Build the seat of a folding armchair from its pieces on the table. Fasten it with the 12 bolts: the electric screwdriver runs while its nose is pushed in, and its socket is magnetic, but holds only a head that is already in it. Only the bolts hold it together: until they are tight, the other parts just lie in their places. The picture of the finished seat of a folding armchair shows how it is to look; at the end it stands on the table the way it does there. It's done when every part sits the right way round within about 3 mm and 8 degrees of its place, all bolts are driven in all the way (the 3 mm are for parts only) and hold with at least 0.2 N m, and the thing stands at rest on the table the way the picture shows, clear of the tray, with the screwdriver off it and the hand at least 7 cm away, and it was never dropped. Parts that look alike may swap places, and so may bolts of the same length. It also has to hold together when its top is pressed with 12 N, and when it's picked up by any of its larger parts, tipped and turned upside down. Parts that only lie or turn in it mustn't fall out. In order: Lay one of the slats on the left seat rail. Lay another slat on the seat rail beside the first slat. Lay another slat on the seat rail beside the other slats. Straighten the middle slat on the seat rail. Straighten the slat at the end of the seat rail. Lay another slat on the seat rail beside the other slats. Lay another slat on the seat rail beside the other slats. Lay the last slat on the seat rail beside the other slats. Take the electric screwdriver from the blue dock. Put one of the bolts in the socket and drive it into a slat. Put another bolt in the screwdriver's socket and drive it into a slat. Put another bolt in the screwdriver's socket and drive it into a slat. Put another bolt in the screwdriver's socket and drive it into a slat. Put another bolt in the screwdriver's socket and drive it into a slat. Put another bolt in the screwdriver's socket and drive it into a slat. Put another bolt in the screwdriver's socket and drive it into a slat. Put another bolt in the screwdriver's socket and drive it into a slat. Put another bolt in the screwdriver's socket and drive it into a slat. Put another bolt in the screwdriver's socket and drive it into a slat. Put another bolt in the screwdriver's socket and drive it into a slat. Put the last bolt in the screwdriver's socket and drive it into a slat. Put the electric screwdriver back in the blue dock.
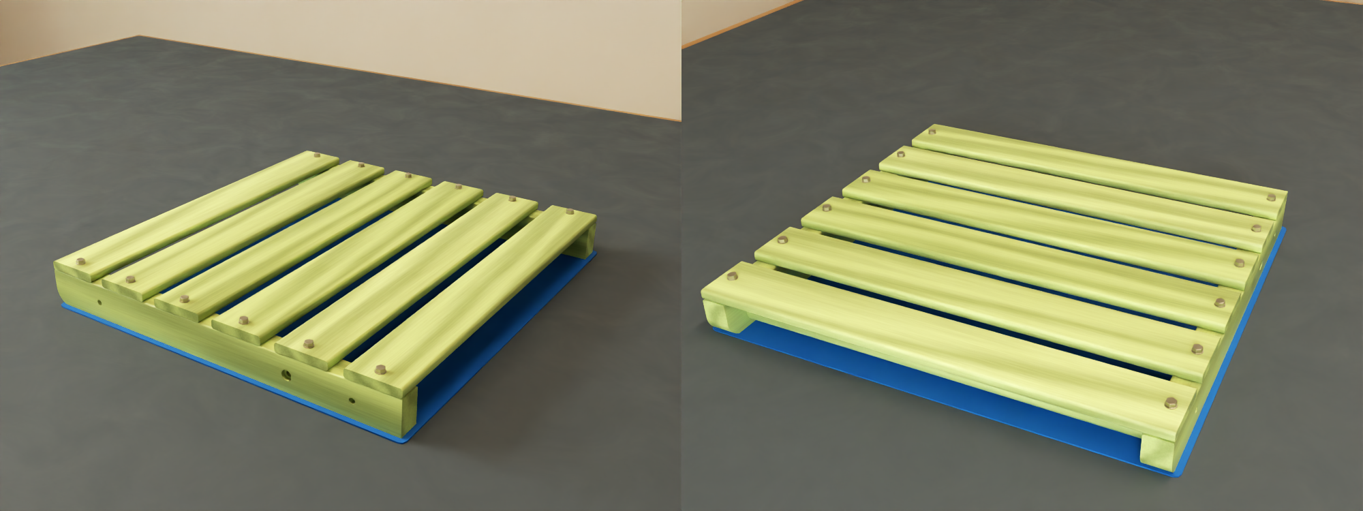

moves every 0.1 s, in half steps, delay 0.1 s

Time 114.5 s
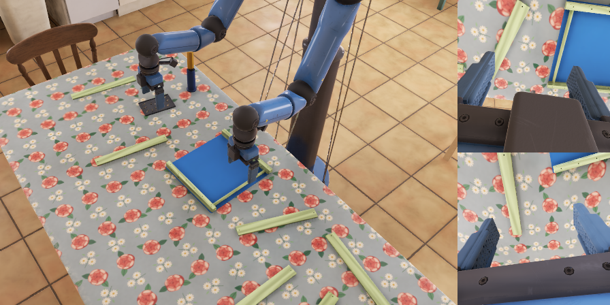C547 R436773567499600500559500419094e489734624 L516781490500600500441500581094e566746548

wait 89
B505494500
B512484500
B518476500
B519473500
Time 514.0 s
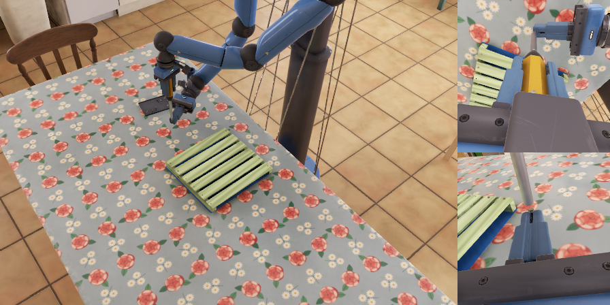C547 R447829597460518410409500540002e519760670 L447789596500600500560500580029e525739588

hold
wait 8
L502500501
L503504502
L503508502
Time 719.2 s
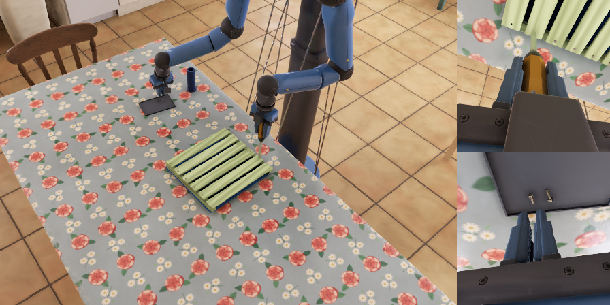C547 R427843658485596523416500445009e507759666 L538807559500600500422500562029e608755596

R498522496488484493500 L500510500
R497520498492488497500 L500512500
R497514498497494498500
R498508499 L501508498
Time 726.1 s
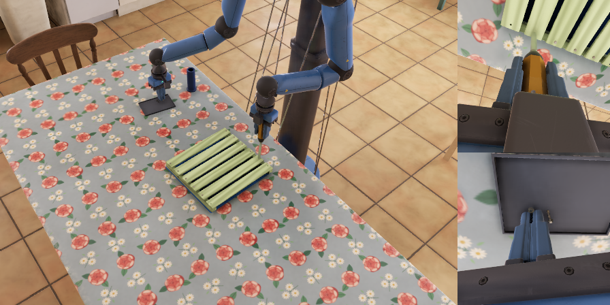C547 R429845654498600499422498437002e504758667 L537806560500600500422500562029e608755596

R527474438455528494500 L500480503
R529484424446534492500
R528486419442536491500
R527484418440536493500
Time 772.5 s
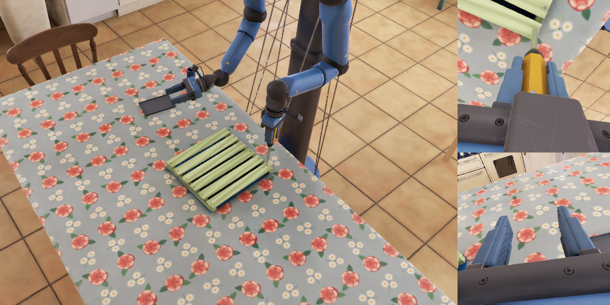C547 R443810613408517464463500593058e532756691 L546804550500600500560500580029e605754603

L504502498
L501502498
L500504500
L500504500
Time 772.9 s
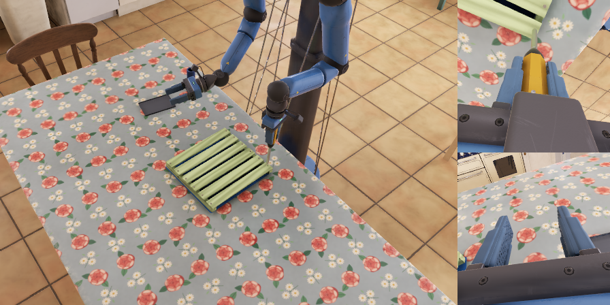C547 R443810613408517464463500593058e532756691 L546805549500600500560500580029e605754603

L499506502
L497508500
L500506500
L503504500
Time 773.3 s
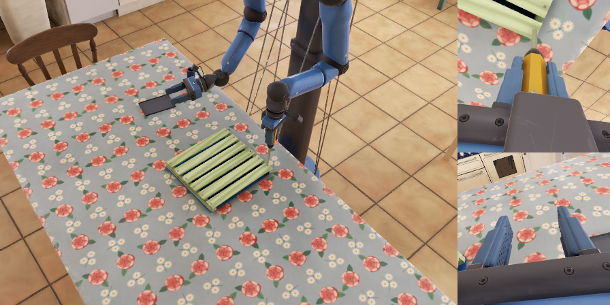C547 R443809613408517464463500593058e532756691 L546805549500600499560500580029e605754603

hold
L500506503
L499506502
L497506498
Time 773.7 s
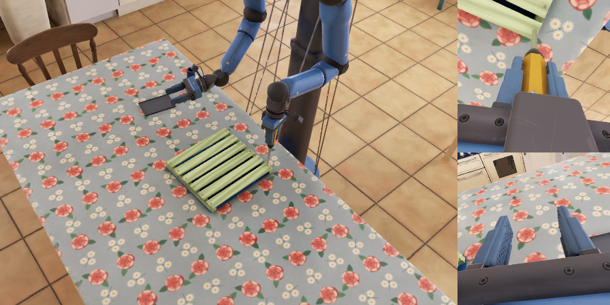C547 R443810613408517464463500593058e532756691 L546806549500600499560501580029e605754603

L501504496
L506504499
hold
L501504506
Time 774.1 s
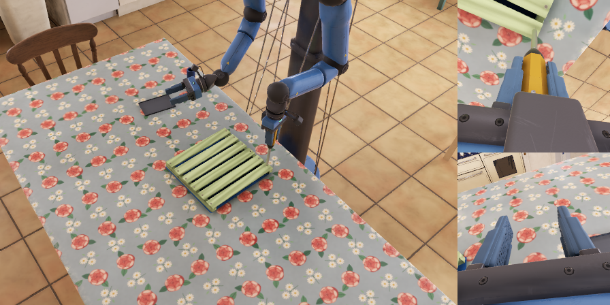C547 R443810613408517464463500593058e532756691 L546806549500600499560501580029e605754604

hold
L498506499
hold
L501506498
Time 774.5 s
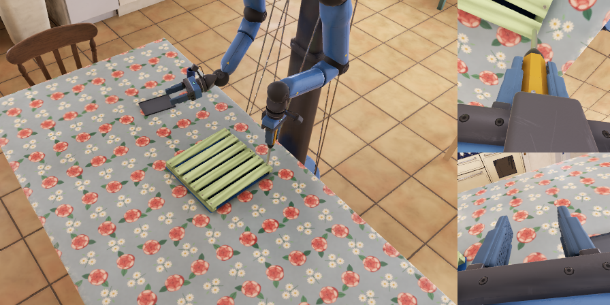C547 R443809613408517464463500593058e532756691 L546806549500600499560501580029e604754603

hold
L503506502
hold
hold
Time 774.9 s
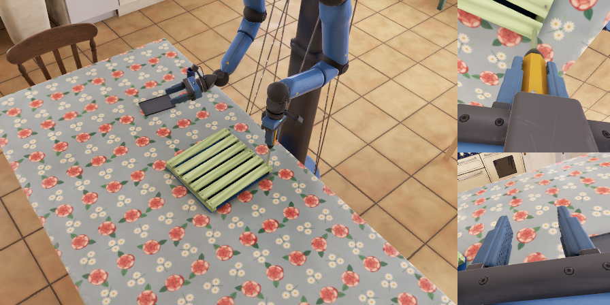C547 R443810613408517464463500593058e532756691 L546806549500600499560501580029e605754603

L500506500
hold
L500502500
L502492501
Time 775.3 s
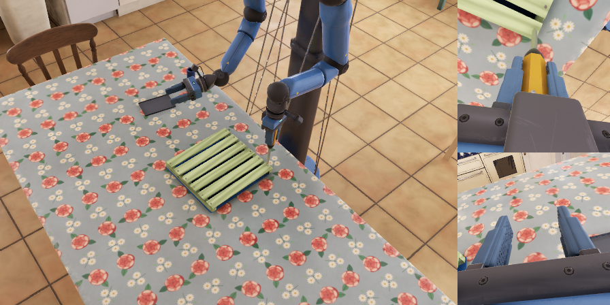C547 R443810613408517464463500593058e532756691 L546806549500600499560501580029e605754603

L500492503
L499498502
L498502499
L498504499
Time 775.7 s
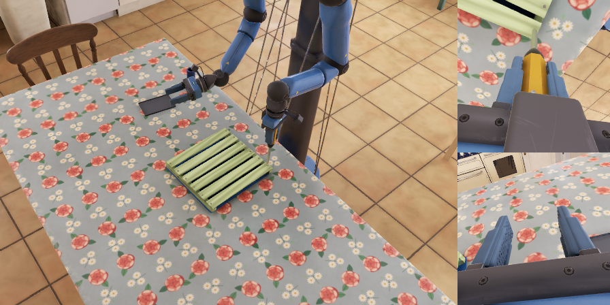C547 R443810613408517464463500593058e532756691 L546805549500600500560500580029e605754603

L500506500
L503508500
hold
L499506502
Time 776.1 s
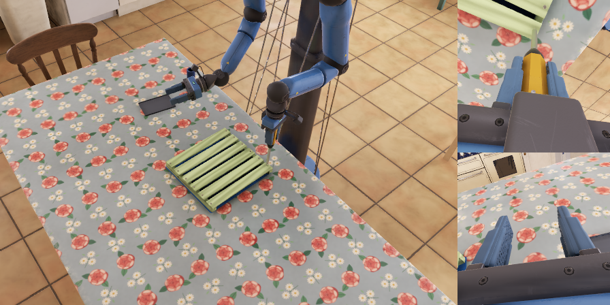C547 R443809613408517464463500593058e532756691 L546806549500600500560500580029e605754603

hold
L498506499
L502504497
L506504499
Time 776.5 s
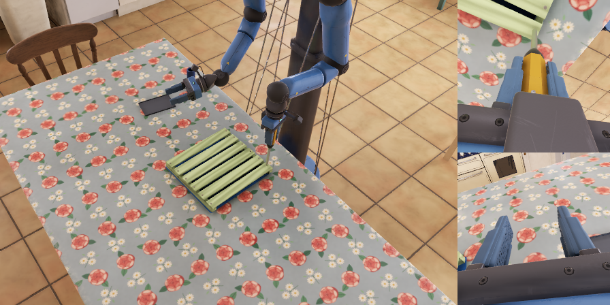C547 R443810613408517464463500593058e532756691 L546806549500600499560501580029e604754603

L505506504
L499506504
R500500500
L498504496
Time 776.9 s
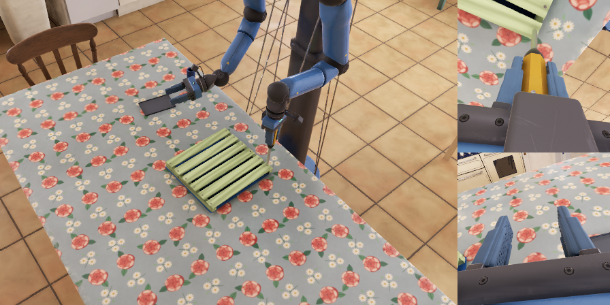C547 R443809613408517464463500593058e532756691 L546806550500600499560501580029e605754603

L501504496
L503506500
hold
L503506502
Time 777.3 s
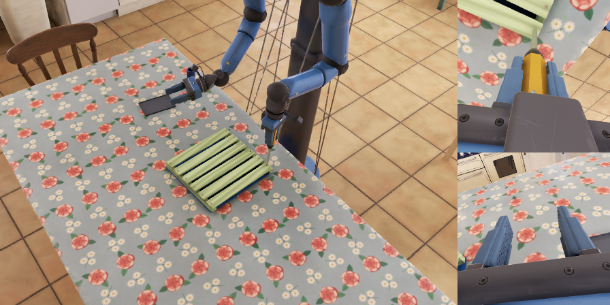C547 R443810613408517464463500593058e532756691 L546806549500600499560501580029e604754603

hold
hold
hold
hold
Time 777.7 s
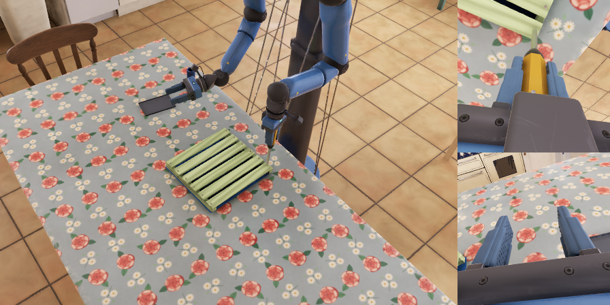C547 R443810613408517464463500593058e532756691 L546806549500600499560501580029e605754603

hold
hold
L502500501
L502490501
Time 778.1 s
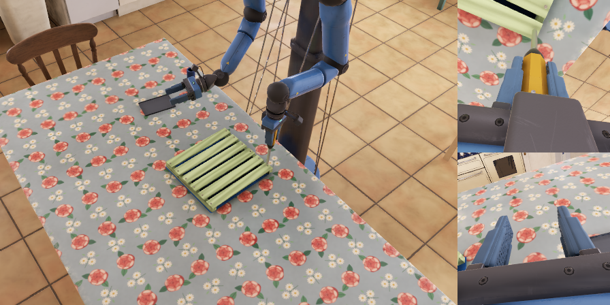C547 R443810613408517464463500593058e532756691 L546806549500600499560501580029e605754603

L500486500
hold
hold
hold
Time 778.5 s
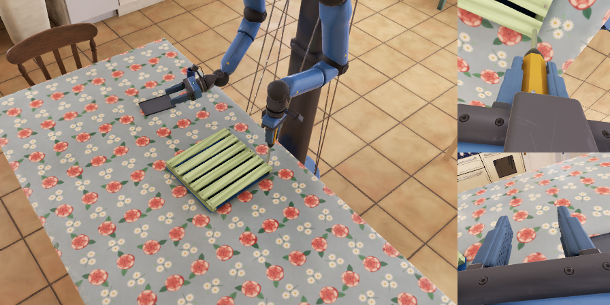C547 R443810613408517464463500593058e532756691 L546804549500600500560500580029e604754603

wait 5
L500500500
L499502502
L499504502
L502504501
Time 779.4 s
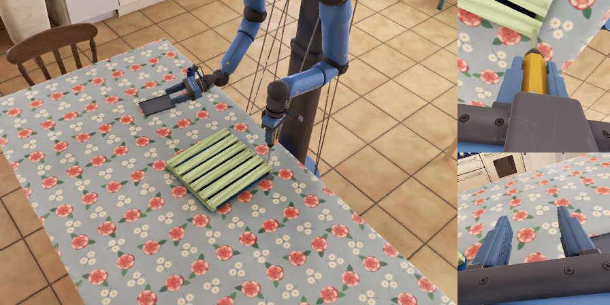C547 R443810613408517464463500593058e532756691 L546804549500600500560500580029e604754603

L502504501
L500504500
L499506502
L497508500
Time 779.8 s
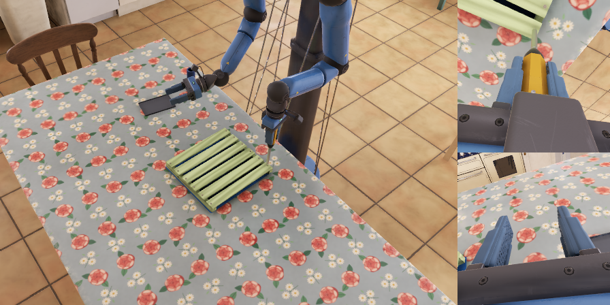C547 R443810613408517464463500593058e532756691 L546805549500600499560500580029e605754603

L498506499
L500504497
L503504500
L504506501
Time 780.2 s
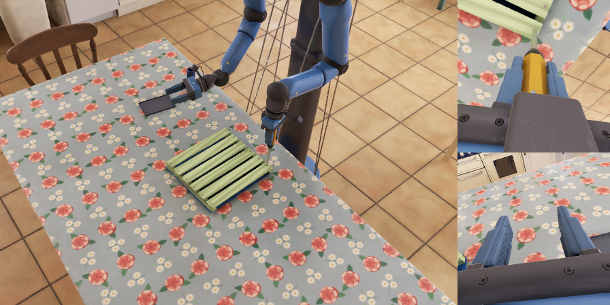C547 R443810613408517464463500593058e532756691 L546805549500600499560501580029e605754603

L500506503
L495504504
L497504498
L502506494
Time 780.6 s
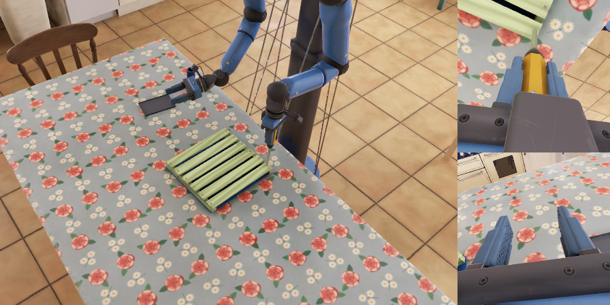C547 R443810613408517464463500593058e532756691 L546805550500600499560501580029e605754603

L504506498
L505504504
L501504506
L498506503
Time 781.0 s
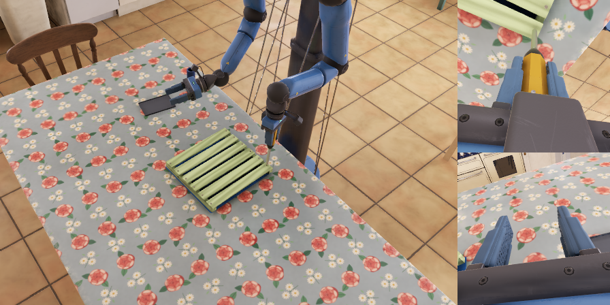C547 R443810613408517464463500593058e532756691 L546806549500600499560501580029e605754603

hold
hold
L503506500
hold
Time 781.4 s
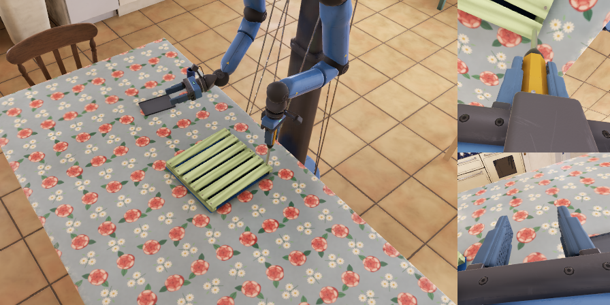C547 R443810613408517464463500593058e532756691 L546806549500600499560501580029e605754603

hold
hold
hold
L500504500
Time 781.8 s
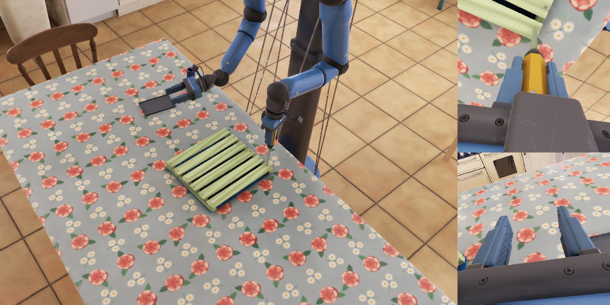C547 R443810613408517464463500593058e532756691 L546806549500600499560501580029e605754603

L500496500
L502490501
hold
L500498500
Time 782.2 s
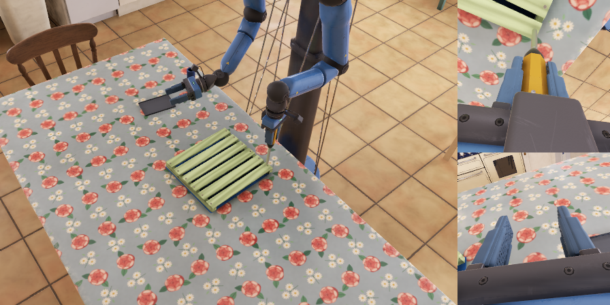C547 R443810613408517464463500593058e532756691 L546805549500600500560500580029e605754603

L499502502
L499504502
L501506498
L502508497
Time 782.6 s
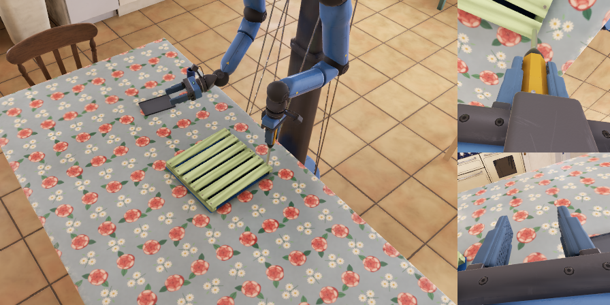C547 R443810613408517464463500593058e532756691 L546805550500600499560501580029e605754603

L503506500
L500504503
L498504503
L497506500
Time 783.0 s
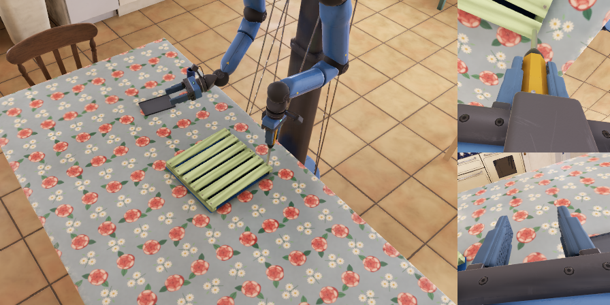C547 R443810613408517464463500593058e532756691 L546805550500600499560501580029e605754603

L500506497
L504504495
L506504499
L504504505
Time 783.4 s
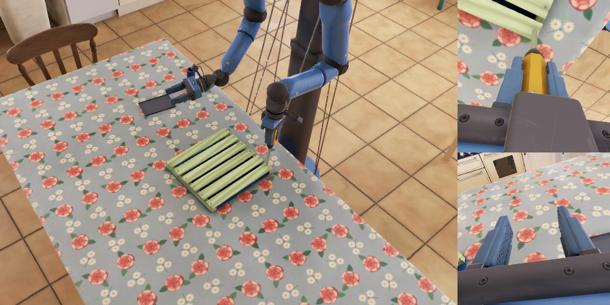C547 R443810613408517464463500593058e532756691 L546805549500600499560501580029e604754603

L499504504
L496504502
L497506498
L501506496
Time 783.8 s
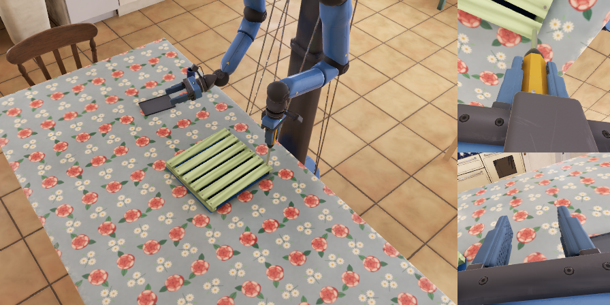C547 R443810613408517464463500593058e532756691 L546805550500600499560501580029e605754603

L504506498
hold
L502506501
hold
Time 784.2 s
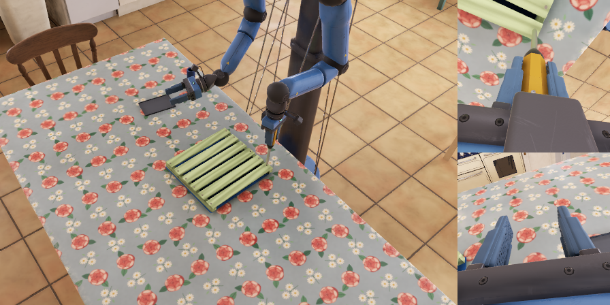C547 R443810613408517464463500593058e532756691 L546806549500600499560501580029e605754603

hold
hold
hold
L502504501
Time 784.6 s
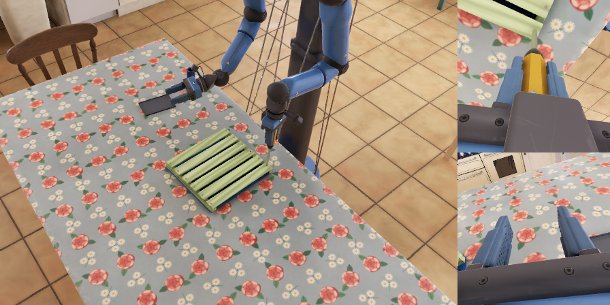C547 R443810613408517464463500593058e532756691 L546806549500600499560501580029e604754603

L502496501
L502488501
L500490500
hold
